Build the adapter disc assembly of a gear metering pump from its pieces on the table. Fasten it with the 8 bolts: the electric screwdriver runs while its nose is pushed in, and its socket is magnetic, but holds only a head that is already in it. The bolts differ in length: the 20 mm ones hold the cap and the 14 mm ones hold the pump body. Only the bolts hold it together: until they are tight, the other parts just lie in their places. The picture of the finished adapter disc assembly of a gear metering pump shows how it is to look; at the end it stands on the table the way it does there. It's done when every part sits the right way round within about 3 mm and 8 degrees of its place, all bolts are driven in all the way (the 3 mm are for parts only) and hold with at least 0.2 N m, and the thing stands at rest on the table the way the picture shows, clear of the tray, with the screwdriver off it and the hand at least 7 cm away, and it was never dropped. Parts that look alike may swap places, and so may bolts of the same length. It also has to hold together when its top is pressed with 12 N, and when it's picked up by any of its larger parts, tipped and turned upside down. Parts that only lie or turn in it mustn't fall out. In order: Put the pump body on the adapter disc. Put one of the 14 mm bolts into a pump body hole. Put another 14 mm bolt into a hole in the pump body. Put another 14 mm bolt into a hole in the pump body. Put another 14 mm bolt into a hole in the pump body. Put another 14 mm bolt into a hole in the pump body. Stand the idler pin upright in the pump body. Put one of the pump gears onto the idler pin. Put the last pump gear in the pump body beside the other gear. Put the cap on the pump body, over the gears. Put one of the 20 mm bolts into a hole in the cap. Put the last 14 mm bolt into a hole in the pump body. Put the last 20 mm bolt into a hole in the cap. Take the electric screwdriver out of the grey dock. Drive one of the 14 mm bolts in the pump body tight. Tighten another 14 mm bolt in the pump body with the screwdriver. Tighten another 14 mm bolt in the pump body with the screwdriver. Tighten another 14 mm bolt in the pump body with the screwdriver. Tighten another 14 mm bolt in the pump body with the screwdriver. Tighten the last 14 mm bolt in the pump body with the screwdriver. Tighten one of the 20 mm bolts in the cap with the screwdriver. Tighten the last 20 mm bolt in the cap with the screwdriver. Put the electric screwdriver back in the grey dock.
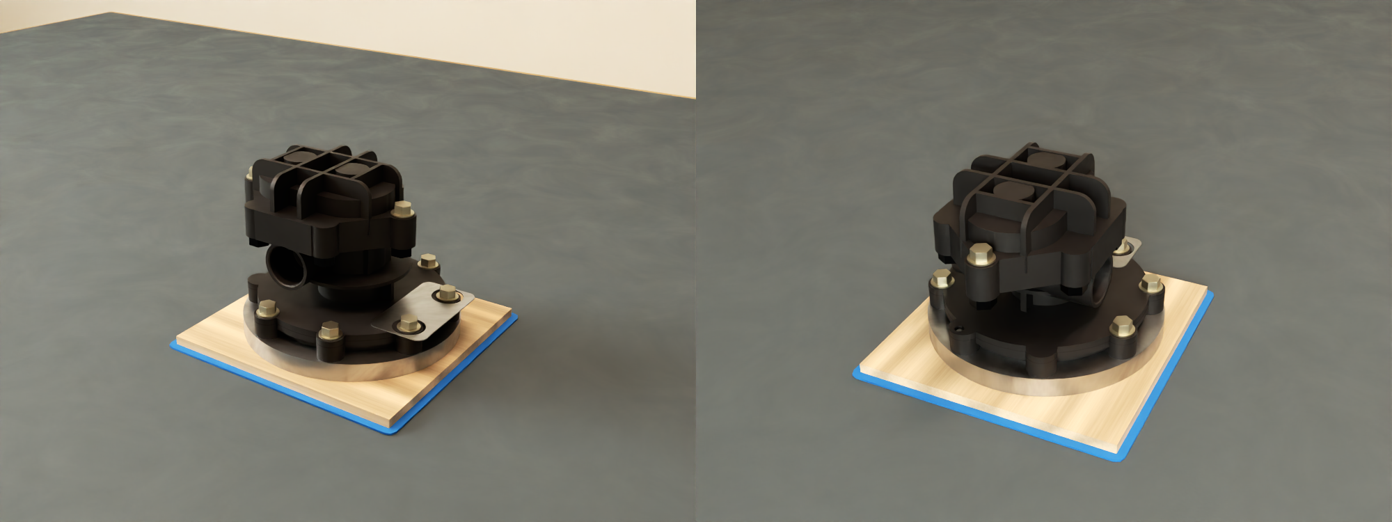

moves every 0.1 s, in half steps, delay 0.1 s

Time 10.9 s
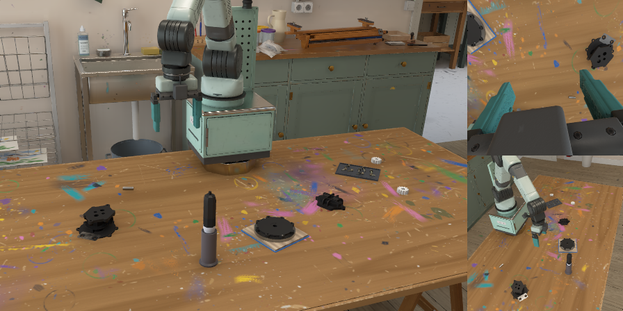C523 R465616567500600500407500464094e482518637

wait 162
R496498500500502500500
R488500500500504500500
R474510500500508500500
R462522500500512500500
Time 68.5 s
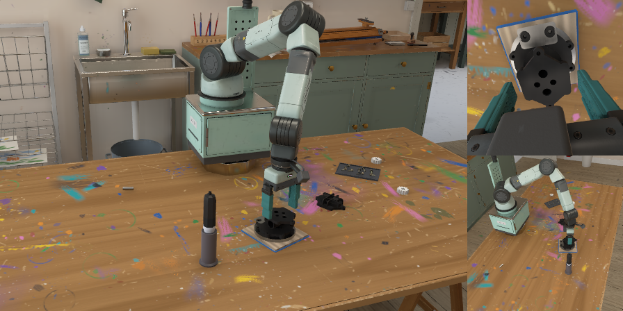C523 R535671567501600500575500566089e546553624

R542458532498462498500e508458542
R556464543496450496500
R566474551498444496500
R573478557498438494500
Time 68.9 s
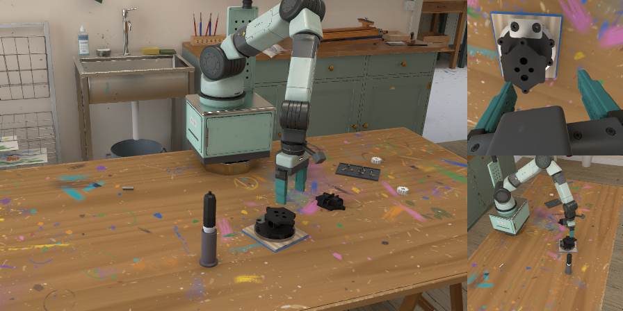C523 R545663575504600498551500586089e547544633

R575482559498436494500
R573484561498436494500
R571486563500438494500
R569488565502436494500
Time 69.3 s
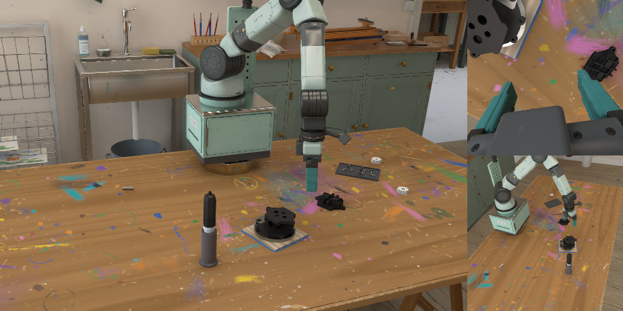C523 R563659590509600500499500600089e546537640

R571488569502434494500
R569490571502436494500
R567492573502436494500
R563494571504436494500
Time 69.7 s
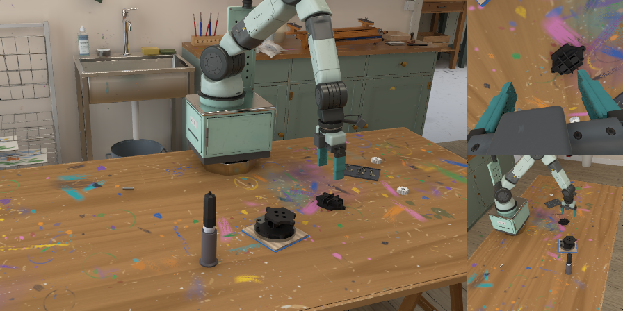C523 R577657603511599506457500590089e547534645

R565496577504436494500
R563498579506436496500
R559498577506436496500
R555502581506436496500
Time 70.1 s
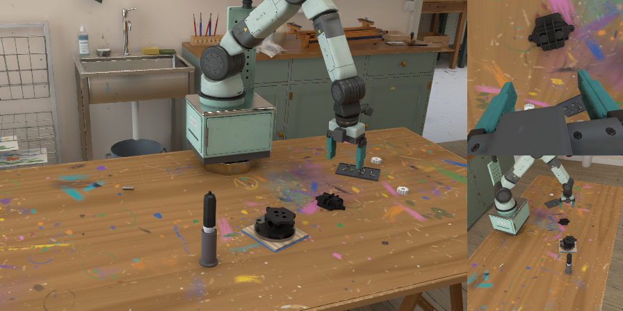C523 R591656620509599514419499559089e550535649

R553504581506436496500
R553506585506434498500
R547506582506438500500
R547506586506436500500
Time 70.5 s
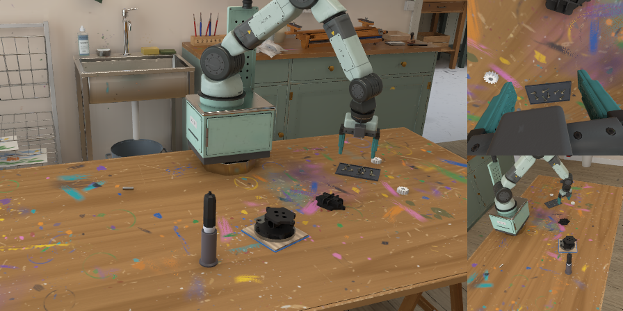C523 R603657640501597522400499509089e555538654

R545510588506434500500
R543514588508436500500
R539518584508438502500
R537520582506438502500
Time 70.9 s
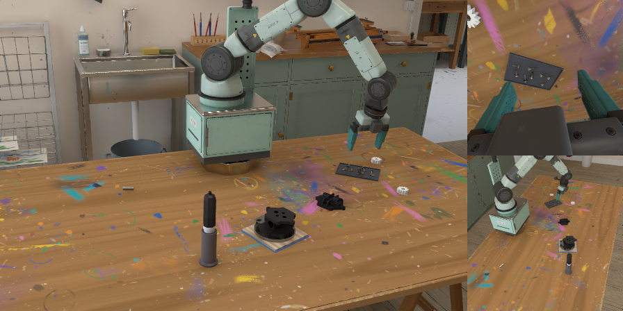C523 R612660659489596525408499461089e563545659

R533524574504442502500
R527528564504450502500
R518530544504466502500
R512528528502478500500
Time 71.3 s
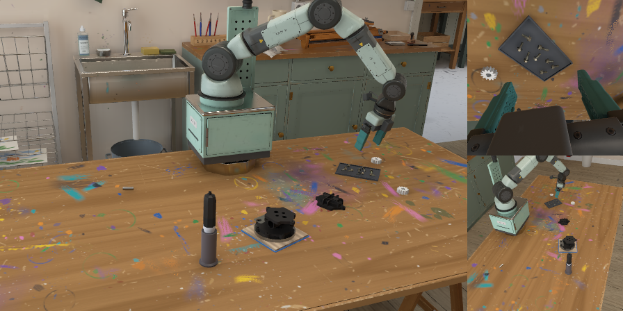C523 R618665672479595522427499432089e571555665

R506520514500490500500
R504512504500496500500
hold
R500502500
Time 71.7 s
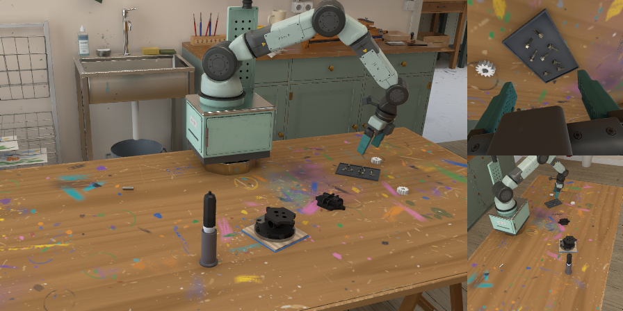C523 R619668675477595521433500426089e573558666

hold
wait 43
R500500500500500500503
R500496500500498500500
R498494500502494502489
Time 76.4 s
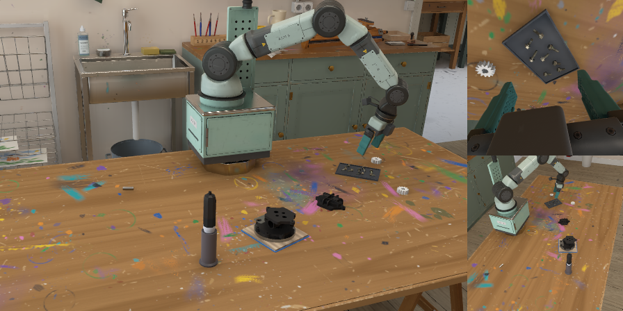C523 R619668674477595520433500426091e573557666

R494496502504486504500
R488502504506476508469
R482506508508464510500
R478512508508456514479
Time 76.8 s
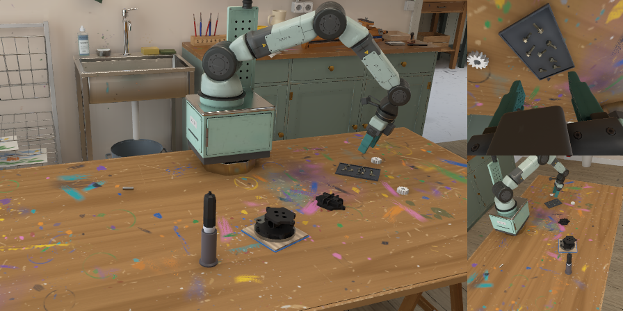C523 R617668675468593520447500415060e574560666

R474518508508450516500
R472524508508446518486
R472526508506446520500
R476526506502448520500
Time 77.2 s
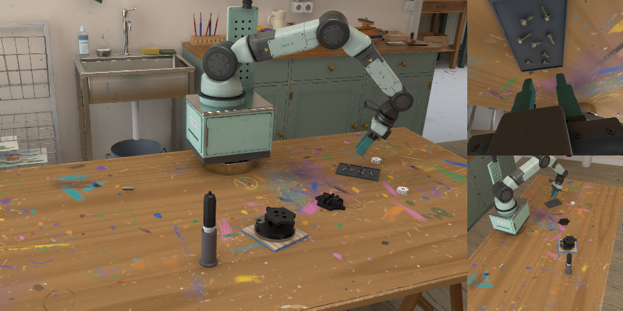C523 R611673677451587509484500401032e578569670

R480526504500452518500
R482526502500460516500
R486526502500470512500
R492522502498480508503
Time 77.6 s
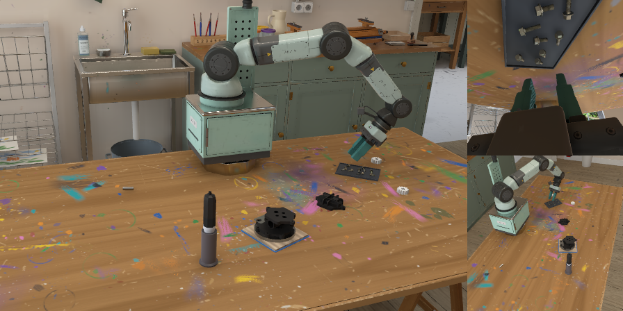C523 R607679678440580491516500401032e581578676

R494518500498488504500
R498512498
R500506500500498500495
R500502500500500500500
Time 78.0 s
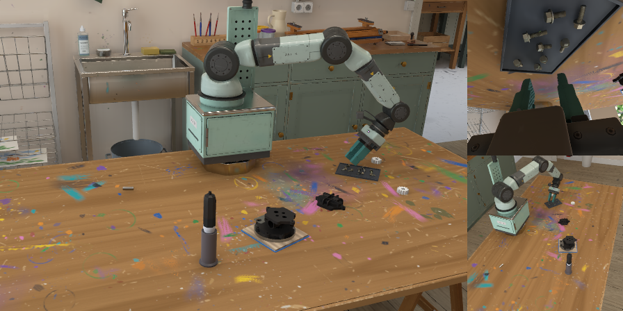C523 R606681678440579488520500402035e582580677

R500500500
hold
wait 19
R500500500500500500495
R500504500
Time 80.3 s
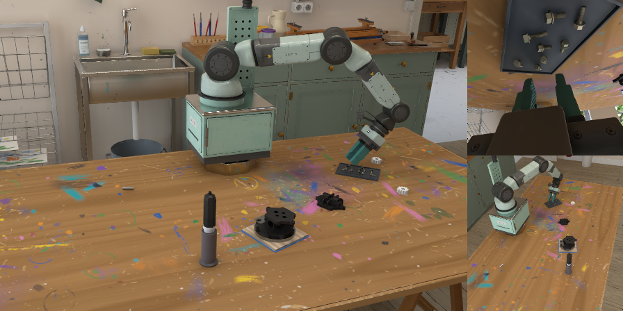C523 R606681677440579488519500402030e582580677

R502508498500500500487
R500516498500498500500
R498524496
R498526498
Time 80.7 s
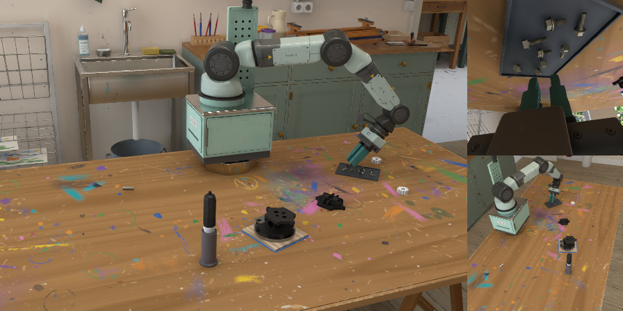C523 R606685677440579488520500402017e582583677

R500522500
R502518500
R500514500
R500510500
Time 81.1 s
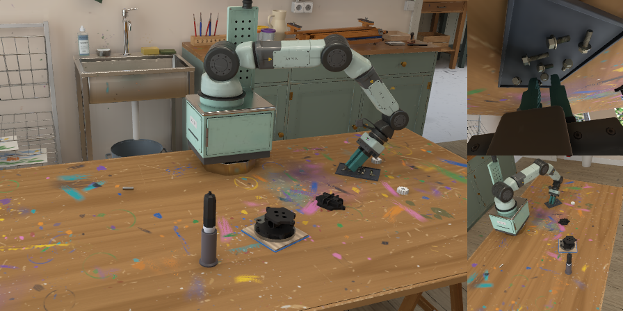C523 R606689677440579488520500402017e583587677

R500506500
hold
R500504500500498500483
hold
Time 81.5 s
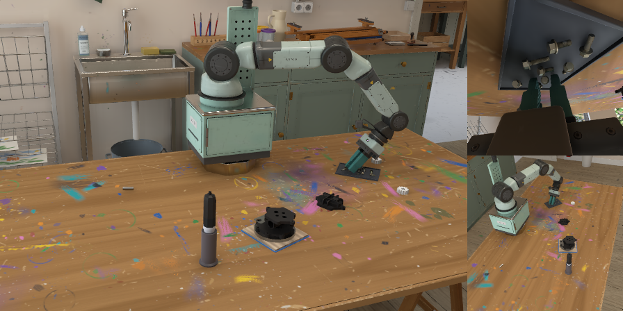C523 R606689677440579487521500402017e583587678

hold
hold
hold
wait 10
R500498498
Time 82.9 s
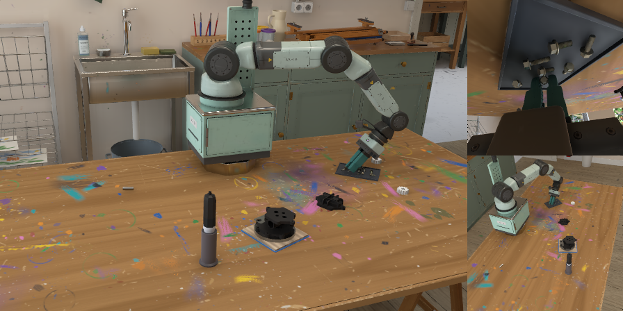C523 R606689677439579487521500402011e583588678

R498490498500502498500
R496478494500504498500
R494470488502508500500
R488462472502516498500
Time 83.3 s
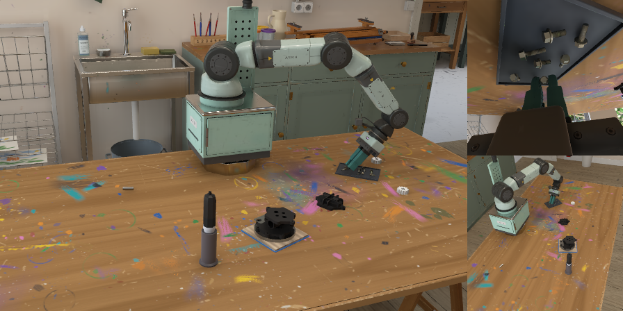C523 R606685676440579489518500402011e582583676

R478456456500526496500
R467462438500536494500
R459470426500544490500
R453476416500548488500e459434426
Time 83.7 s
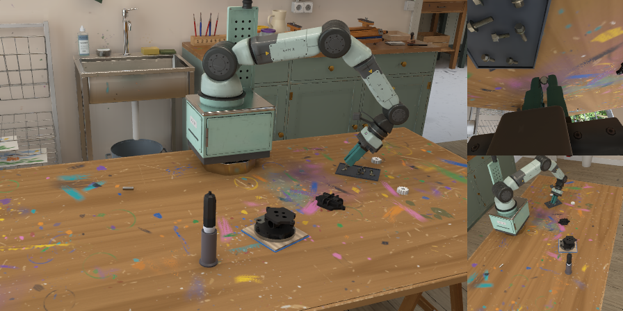C523 R599677663444582504492500400011e577569663

R453478416498548486500
R449482415494550482500
R445484415492550478500
R445488417490548476500
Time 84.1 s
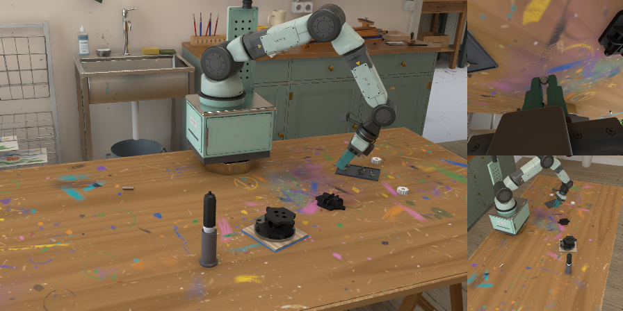C523 R588673645460589520457501410011e565555648

R443492413486550476500
R441494413480552474500
R439494413476552472500
R439496417472548474500
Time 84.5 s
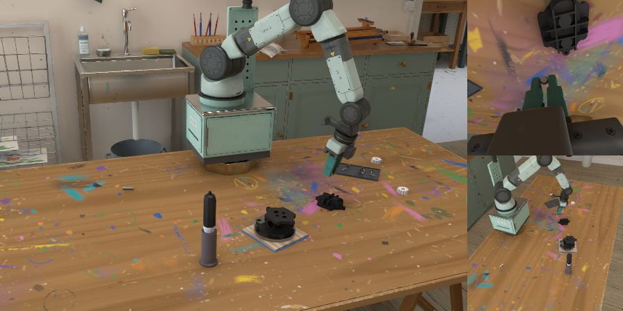C523 R573672623490598516423502436011e550543638

R437498417468548476500
R437500419462548478500
R437504421458546480500
R435506425456546482500
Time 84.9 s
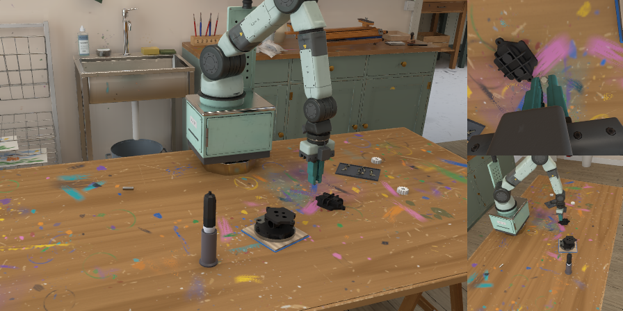C523 R561672608506599492407502463011e541537634

R433506427454544486500
R433508429452542490500
R435510433452538494500
R441516441456534498500
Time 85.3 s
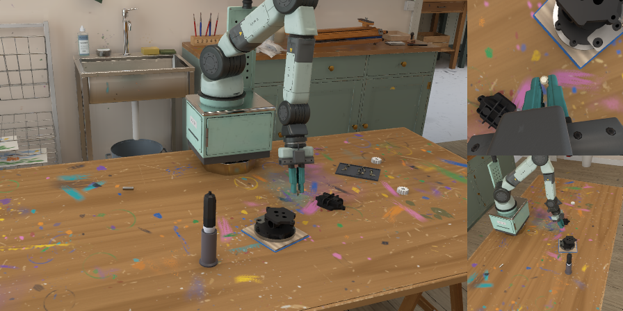C523 R547674593506590457400504493011e544541633

R452522450464526500500
R468526460474518502500
R484528470486510502500
R494524482494504500500
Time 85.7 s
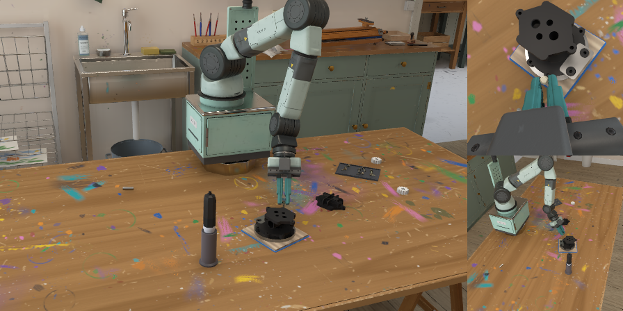C523 R539679584498580439400503507011e551552630

R498518490498502500500
R502508496
R502504498
hold
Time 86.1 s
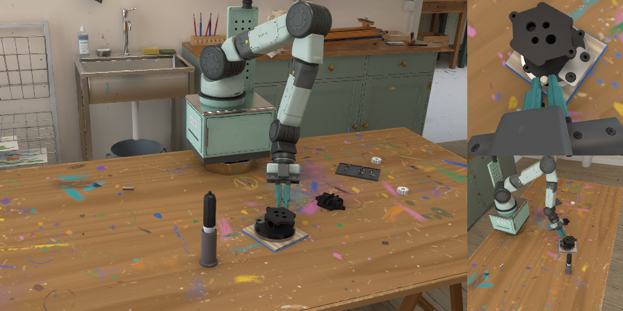C523 R538681582498579439400503508011e552555628

R500500500
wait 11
R500502500
R500506500
R500508500
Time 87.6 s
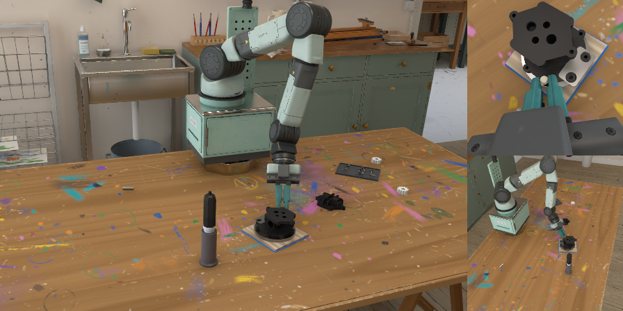C523 R538682582498579439400503508011e552555628

R500508500
R500506500
R500506500
R500506500
